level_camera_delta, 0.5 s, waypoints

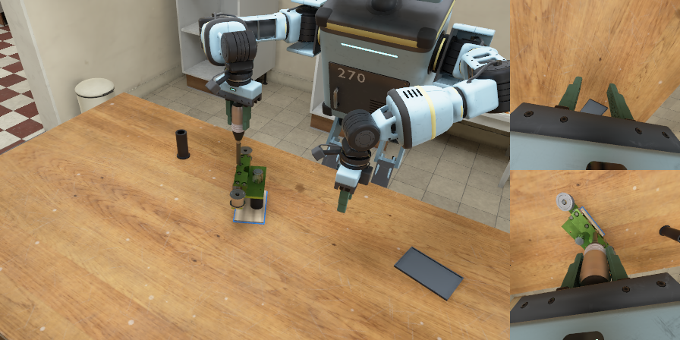R -30 569 940, 0 100 0, -85 0 52, 37. L 242 678 756, 0 100 1, 44 -1 90, 44. Base. Camera 861, 2 61 79, 100 -3 0

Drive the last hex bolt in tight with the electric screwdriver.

R493508505501500499490 L500500500
